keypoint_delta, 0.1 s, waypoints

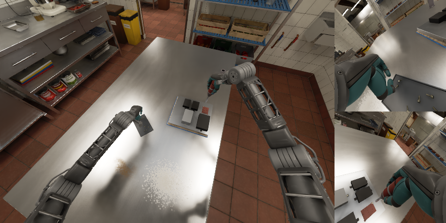R 266 506 465, -1 100 -3, -20 3 98, 27, tips 14 24 124, 23 65 126, 5 66 126, -10 43 55. L -187 683 384, 3 99 14, -14 14 -98, 1, tips 17 -35 106, 18 -60 108, 7 -43 74, -10 -40 66. Base. Head 1 58. Camera 1477, 0 85 52, 100 0 0

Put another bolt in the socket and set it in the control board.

R500500501497500513502499485t502531489i499484495m501485494r500499500 L512516499499499504498500496t500501501i500500500m500500500 B500500500 E503501
